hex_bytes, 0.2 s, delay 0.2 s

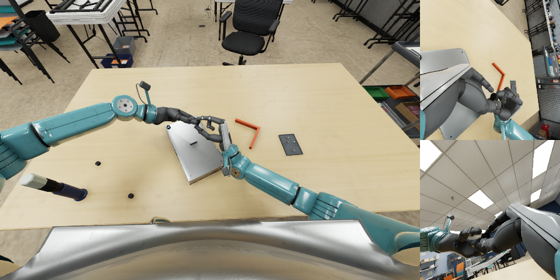R -37 408 329, -93 -10 36, 32 -70 64, 6, tips 15 31 124, 16 60 125, 6 44 68. L -53 406 335, 94 11 -33, -16 -70 -70, 14, tips 15 -26 125, 16 -66 125, 7 -44 68. Base. Head -1 58. Camera 1368, 0 85 53, 100 0 0

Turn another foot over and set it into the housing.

8048007E3800800800FFF8008008008008008008008008007FD7FC7C6800800800D84800800800800800800800800800800800800800800
